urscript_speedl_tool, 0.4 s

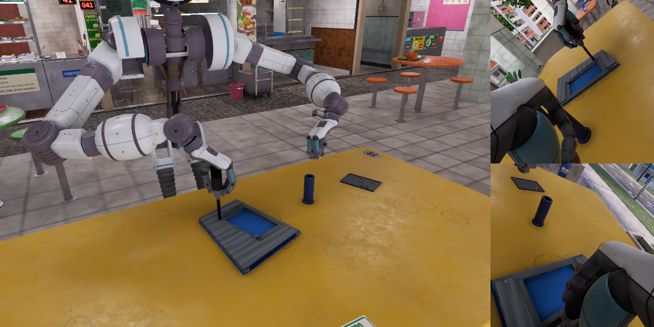R -106 556 1015, -2 100 2, 99 3 -16, 24, tips 20 30 152, 34 72 153, 8 76 153. L 278 570 1267, -2 97 -24, 63 19 75, 0, tips 24 -50 132, 28 -66 134, 9 -55 81. Base. Camera 1458, -1 42 91, 100 3 0

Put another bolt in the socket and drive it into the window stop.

speedl(in_tool([0.000, 0.000, 0.000, 0.00, 0.00, 0.00]), a=5) # right
rq_move(236) # right
set_thumb([0.000, 0.000, 0.000]) # right
set_index([0.000, 0.000, 0.000]) # right
set_middle([0.000, 0.000, 0.000]) # right
speedl(in_tool([0.059, -0.084, -0.007, 0.24, -0.12, 0.66]), a=5) # left
rq_move(255) # left
set_thumb([0.000, 0.000, 0.000]) # left
set_index([0.000, 0.000, 0.000]) # left
set_middle([0.000, 0.000, 0.000]) # left
set_base([0.000, 0.000, 0.000])
